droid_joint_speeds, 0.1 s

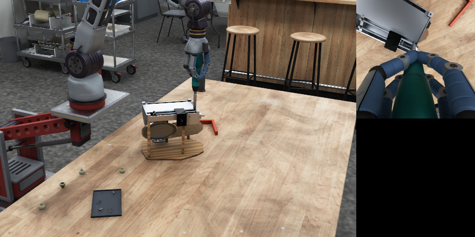R joints 4 19 94 1 66 -69, 831 -33 326, 2 1 -100, 42 91 2, 0, tips 21 -3 144, 18 7 145, -18 3 144, -18 -8 145. Torso joints 380. Base. Camera 1390 -1491 825, -36 84 -40, 91 41 2

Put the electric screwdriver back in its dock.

[0.00, 0.00, -0.01, 0.00, 0.01, 0.00, 1.00, 0.000, 0.000, 0.000, 0.000, 0.000, 0.000, 0.000, 0.000, 0.000, 0.000, 0.000, 0.000, 0.001, 0.000, 0.000, 0.00]
